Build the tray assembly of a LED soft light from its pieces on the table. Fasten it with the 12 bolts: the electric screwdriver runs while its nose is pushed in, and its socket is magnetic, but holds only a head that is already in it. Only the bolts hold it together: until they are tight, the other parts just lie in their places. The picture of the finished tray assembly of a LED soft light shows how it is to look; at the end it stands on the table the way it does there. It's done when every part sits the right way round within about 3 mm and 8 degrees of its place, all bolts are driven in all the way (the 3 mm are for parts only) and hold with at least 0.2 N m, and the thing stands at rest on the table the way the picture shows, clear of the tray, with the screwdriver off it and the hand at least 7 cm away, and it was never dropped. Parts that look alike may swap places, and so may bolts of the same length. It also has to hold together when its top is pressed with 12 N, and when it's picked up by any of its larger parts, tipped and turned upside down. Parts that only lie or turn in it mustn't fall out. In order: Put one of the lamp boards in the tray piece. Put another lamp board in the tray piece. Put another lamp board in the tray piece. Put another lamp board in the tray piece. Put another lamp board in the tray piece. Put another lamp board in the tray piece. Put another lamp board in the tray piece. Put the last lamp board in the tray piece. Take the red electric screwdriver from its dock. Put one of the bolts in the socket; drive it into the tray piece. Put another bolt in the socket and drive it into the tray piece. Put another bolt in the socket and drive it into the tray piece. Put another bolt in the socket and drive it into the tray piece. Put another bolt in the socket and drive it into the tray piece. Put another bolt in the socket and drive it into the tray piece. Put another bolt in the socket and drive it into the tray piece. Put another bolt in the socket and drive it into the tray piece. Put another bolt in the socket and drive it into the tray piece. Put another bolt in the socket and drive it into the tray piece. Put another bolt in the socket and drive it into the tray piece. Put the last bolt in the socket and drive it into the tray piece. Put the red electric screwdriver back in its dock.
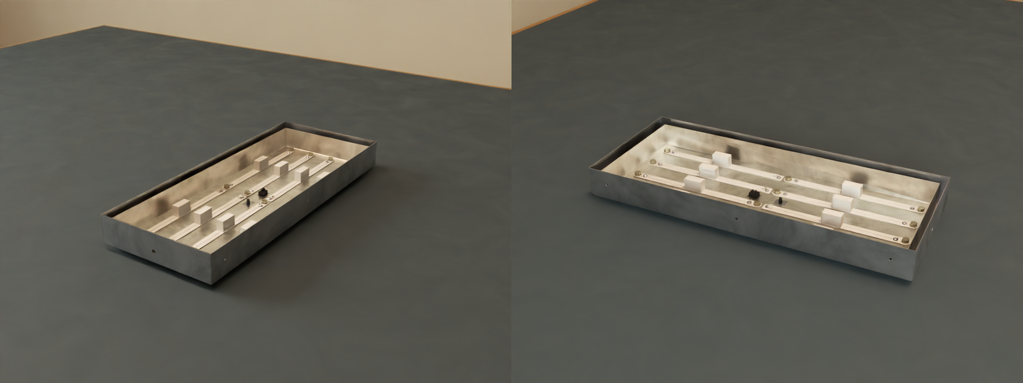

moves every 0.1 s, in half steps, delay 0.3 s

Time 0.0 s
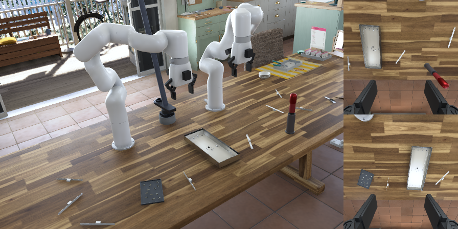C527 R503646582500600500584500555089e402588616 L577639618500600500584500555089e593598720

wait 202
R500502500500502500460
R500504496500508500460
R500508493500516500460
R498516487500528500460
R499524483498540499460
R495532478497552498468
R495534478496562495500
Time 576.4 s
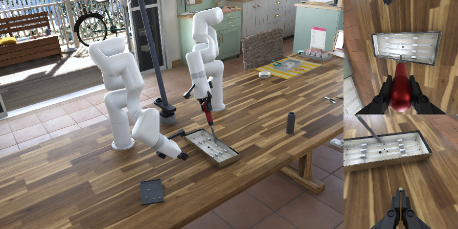C527 R500715562568570522531500405001e428590602 L533679612518592466455539580035e545590730

hold
hold
hold
hold
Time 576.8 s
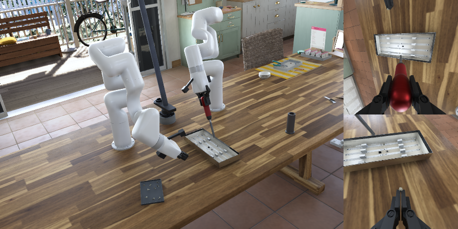C527 R500715561568570522531500405001e428590602 L531673614518592466455539580035e546592735

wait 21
L499494497499498502500
L499488495498498503500
L498480485499496509500
L497474475503492514500
L497470458507490523500
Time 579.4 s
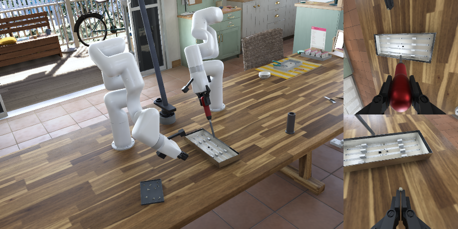C527 R500715561568570522531500405001e428590602 L531672614517592465454539580035e546592735

L497470447509488528500
L496474437508480533500
L491480434510472534500
L488482427512458535500
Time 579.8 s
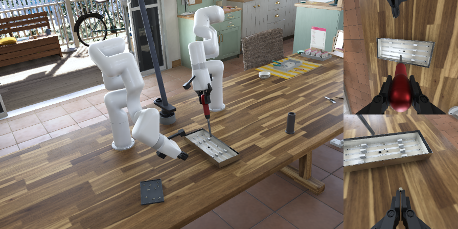C527 R500715561568570522531500405001e428590602 L531667607507595470445529578035e547590730

L483484424514448534500
L478488424519440535500
L477490421522434534500
L475494425524440531500
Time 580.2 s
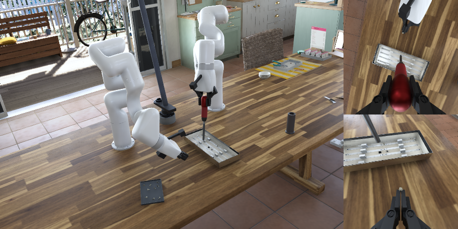C527 R500715561568570522531500405001e428589602 L528663592489597477422506562035e550587712

L476498432521452527500
L481504446515464521500
L488506462509478512500
L491506480505490508500
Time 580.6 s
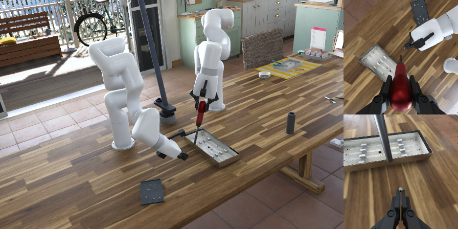C527 R500715561568570522531500405001e428589602 L522662574473595487404475515035e555590687

L493506491
L498502496499498502500
hold
hold
